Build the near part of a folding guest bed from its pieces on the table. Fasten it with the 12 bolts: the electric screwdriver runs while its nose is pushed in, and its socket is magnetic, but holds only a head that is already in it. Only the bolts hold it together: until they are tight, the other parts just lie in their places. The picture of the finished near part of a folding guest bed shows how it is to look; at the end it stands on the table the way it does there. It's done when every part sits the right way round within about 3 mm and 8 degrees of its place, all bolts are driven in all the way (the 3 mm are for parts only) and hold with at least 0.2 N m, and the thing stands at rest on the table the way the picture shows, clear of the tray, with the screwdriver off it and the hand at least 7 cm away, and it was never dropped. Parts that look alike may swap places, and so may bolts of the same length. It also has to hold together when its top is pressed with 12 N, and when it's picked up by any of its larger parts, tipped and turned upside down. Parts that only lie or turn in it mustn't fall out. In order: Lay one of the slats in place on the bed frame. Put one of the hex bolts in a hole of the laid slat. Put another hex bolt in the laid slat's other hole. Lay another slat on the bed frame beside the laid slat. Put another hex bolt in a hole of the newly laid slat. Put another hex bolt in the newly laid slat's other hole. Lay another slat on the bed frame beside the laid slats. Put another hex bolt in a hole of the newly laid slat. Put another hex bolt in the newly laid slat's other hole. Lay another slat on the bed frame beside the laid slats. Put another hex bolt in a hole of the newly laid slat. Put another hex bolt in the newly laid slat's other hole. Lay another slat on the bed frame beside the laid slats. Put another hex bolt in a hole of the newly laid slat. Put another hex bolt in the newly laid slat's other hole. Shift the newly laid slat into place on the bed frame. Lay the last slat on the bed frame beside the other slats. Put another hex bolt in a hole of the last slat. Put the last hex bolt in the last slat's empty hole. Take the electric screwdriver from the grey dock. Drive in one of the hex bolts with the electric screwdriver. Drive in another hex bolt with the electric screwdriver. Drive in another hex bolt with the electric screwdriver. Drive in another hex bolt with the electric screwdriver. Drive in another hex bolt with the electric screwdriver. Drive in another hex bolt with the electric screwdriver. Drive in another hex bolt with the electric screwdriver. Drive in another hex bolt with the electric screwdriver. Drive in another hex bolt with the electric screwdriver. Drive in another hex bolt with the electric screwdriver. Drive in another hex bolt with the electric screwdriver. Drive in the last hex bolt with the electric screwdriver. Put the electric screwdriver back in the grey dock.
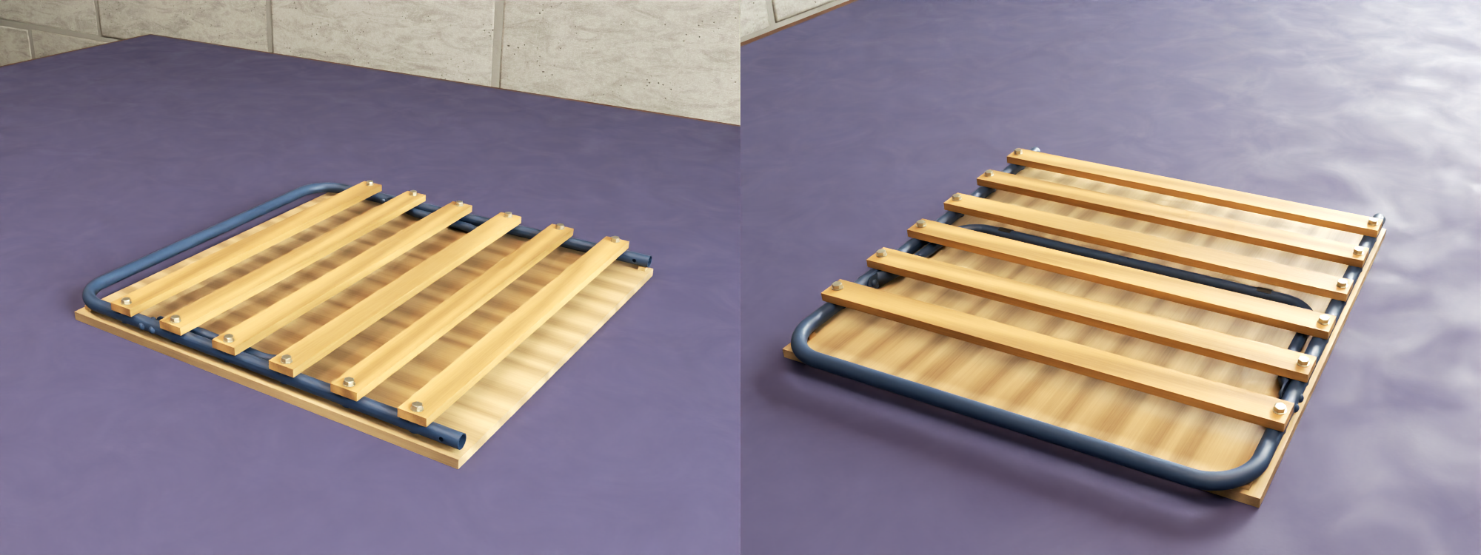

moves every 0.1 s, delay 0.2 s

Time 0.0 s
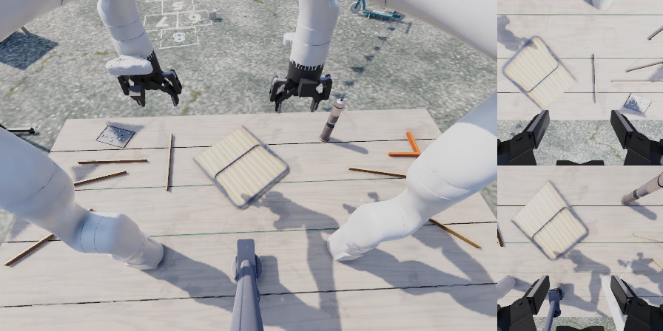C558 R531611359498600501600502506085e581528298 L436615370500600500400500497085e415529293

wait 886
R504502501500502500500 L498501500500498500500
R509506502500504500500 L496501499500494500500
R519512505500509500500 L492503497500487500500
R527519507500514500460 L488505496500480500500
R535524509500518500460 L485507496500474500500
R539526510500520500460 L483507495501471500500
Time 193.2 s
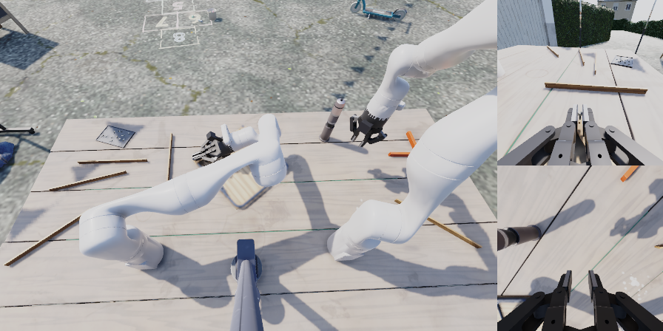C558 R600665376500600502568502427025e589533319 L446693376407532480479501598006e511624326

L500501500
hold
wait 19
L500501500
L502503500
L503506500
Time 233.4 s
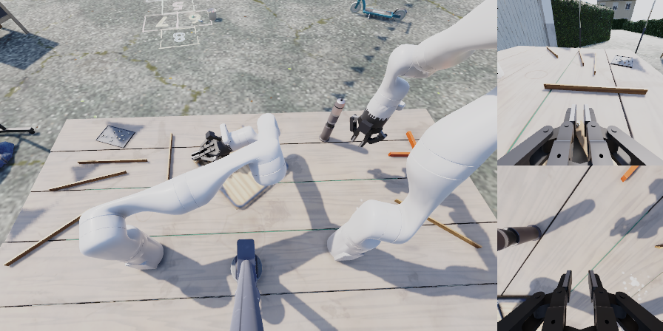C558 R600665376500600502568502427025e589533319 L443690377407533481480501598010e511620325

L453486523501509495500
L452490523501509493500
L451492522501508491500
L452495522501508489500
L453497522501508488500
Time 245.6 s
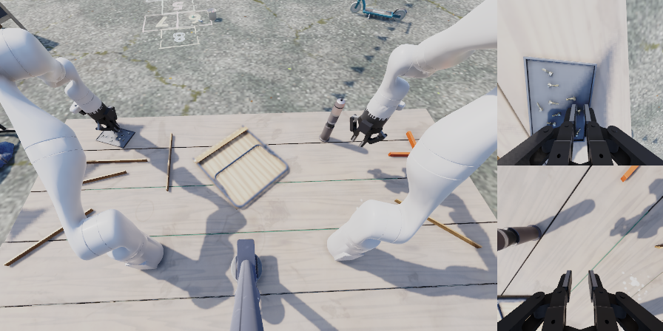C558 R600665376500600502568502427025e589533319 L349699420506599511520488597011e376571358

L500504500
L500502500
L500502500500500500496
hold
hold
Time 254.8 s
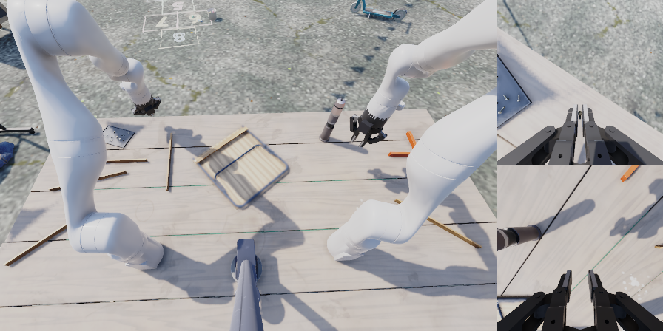C558 R600665376500600502568502427025e589533319 L396686432483590540587496548006e420552350

L549497504511524505500
L548497502511524503500
L548498501511524502500
L547500499511524501500
L548501498511524500500e502508510
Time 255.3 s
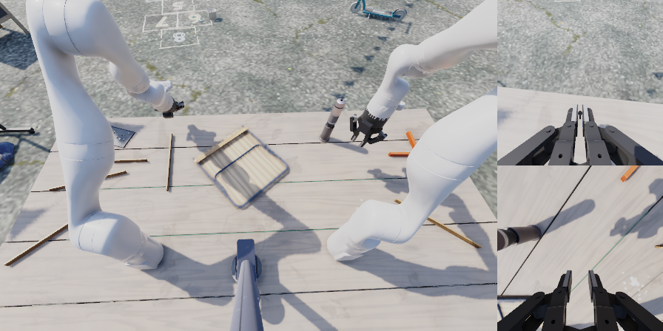C558 R600665376500600502568502427025e589533319 L421684434497579561600500505006e428551348

L548502496511524499500
L551502495511525497500
L551502495511526496500
L552501494511527495500
L554502492510527493500
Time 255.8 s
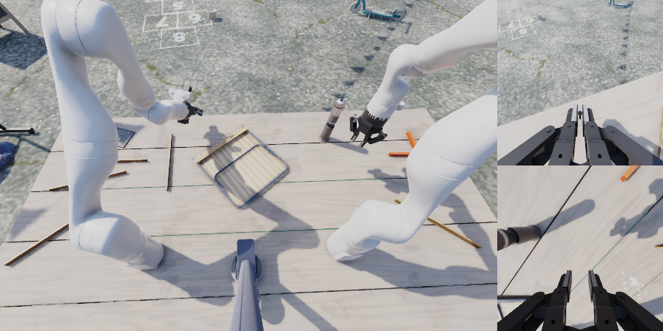C558 R600665376500600502568502427025e589533319 L447685432527566570593502462006e426557354

L553503489510527492500e482529528
L552505487509527491500
L551507485508527490500
L548509486506526490500e487539529
L545511485505524490500
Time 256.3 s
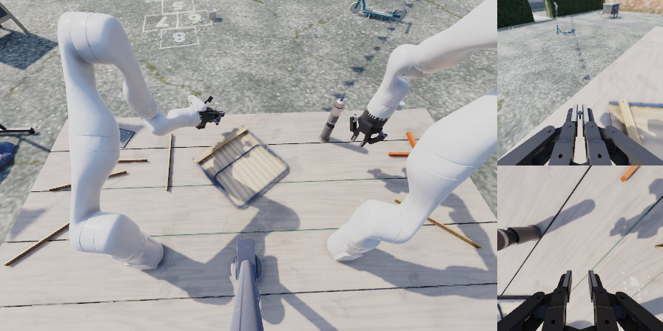C558 R600665376500600502568502427025e589533319 L475686426566548558565503424006e419571368

L537512488503520491500
L527515491502515493500
L515513497501509496500
L505513500
L500507502
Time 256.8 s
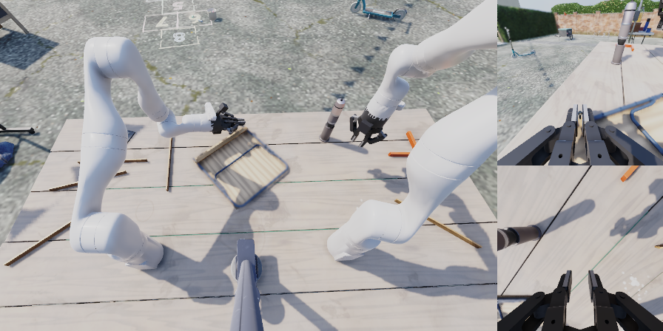C558 R600665376500600502568502427025e589533319 L495691419588533533535501406006e417588378

hold
hold
L500500501
hold
hold
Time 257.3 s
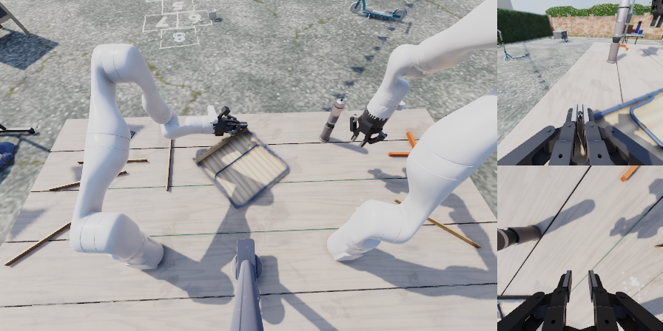C558 R600665376500600502568502427025e589533319 L495694419589533532533501406006e417590379

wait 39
L499501500
L499503500
L499505500
L501504501
L502503501
hold
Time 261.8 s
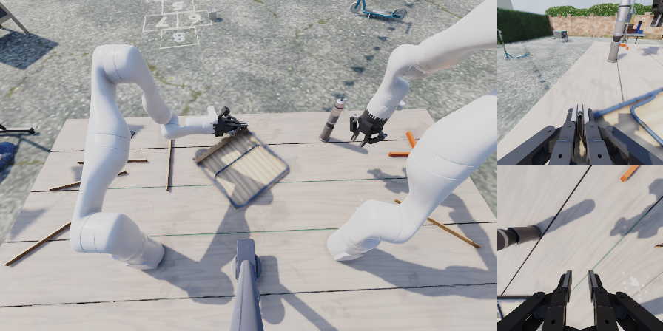C558 R600665376500600502568502427025e589533319 L495695420589533532533501406006e417591379

L500502499
hold
hold
hold
hold
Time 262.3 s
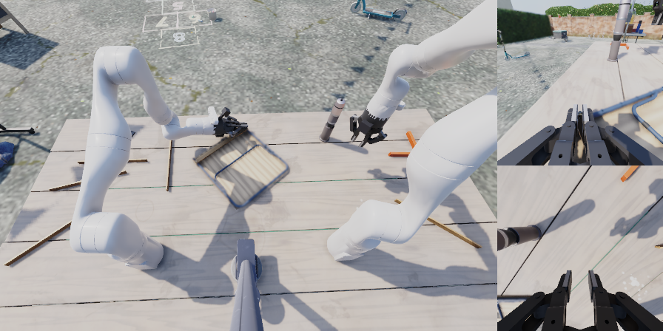C558 R600665376500600502568502427025e589533319 L496696420589533532533501406006e417591380

hold
hold
hold
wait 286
R503500498500501500500
R508501495500505500500 L500500501
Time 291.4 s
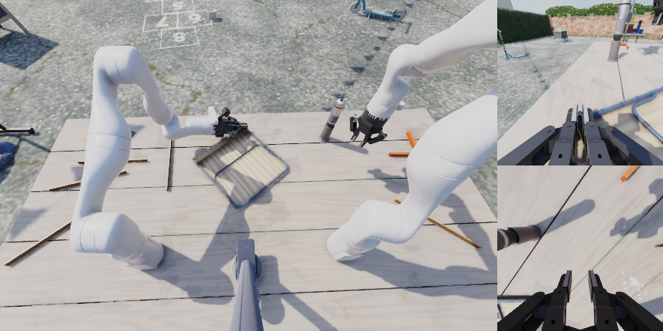C558 R600665376500600502568502427025e589533319 L495696420589533532533501406006e417591380

R517503490500510500500
R527506485500515500500
R536508480500520500507 L500500500500500500504
R542510476500523500500
R546511475500525500500 L501497500
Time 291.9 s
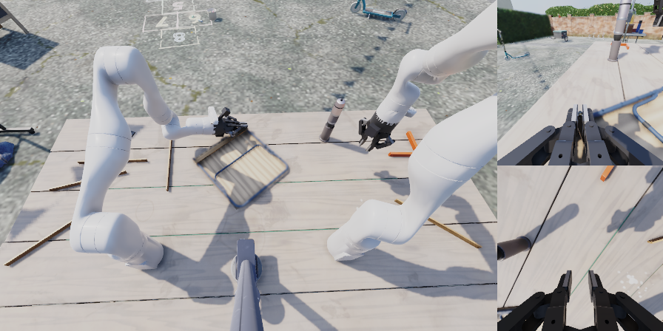C558 R611668370500600502551502414025e591533318 L495696420589533532533501406006e417592380

R548511473500526500500 L501491500
R548511473500525500500 L497485500500500501500
R548511473500525500500e518506509 L488483500499500503500
R547513475500525500500 L476484501498499505500e496472486
R546514475500525500500 L464486501497498508500
